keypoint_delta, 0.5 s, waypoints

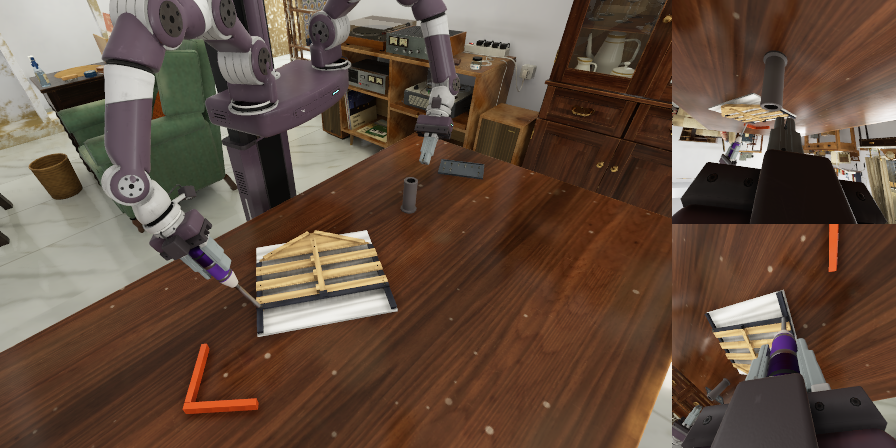R -269 503 504, 42 91 2, -91 42 -7, 35. L 228 512 913, -32 70 -64, 85 -9 -52, 2. Base. Camera 1423, -3 63 78, 100 5 0

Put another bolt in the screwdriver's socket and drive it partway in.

R514457508471513502534484505 L501500500495501503503500498 B500500500
